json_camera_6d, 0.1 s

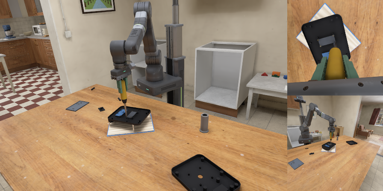R -111 -33 1086, 6 91 41, -58 37 -72, 34. Base. Camera 630, -8 -91 -40
{"arm": {"position": [-0.111, -0.033, 1.086], "rotation": [0.811, 0.193, -0.552, -0.582, 0.370, -0.724], "gripper": 0.034}, "base": [0.000, 0.000, 0.000]}

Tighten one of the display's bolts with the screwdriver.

{"arm": {"position": [-0.111, -0.031, 1.087], "rotation": [0.810, 0.194, -0.554, -0.583, 0.369, -0.723], "gripper": 0.000}, "base": [0.000, 0.000, 0.000]}
